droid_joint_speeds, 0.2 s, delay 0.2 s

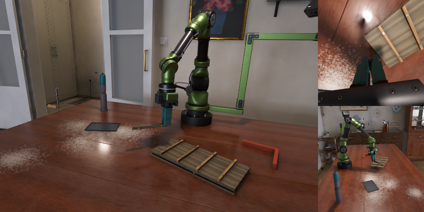R joints -17 13 -36 124 2 50 8, 331 -79 98, 7 2 -100, 74 67 7, 11. Camera 1030 119 371, -91 -30 -27, -32 95 3

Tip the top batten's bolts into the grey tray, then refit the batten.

[0.69, 0.20, -0.03, -0.12, 0.36, 0.02, -0.66, 0.91]
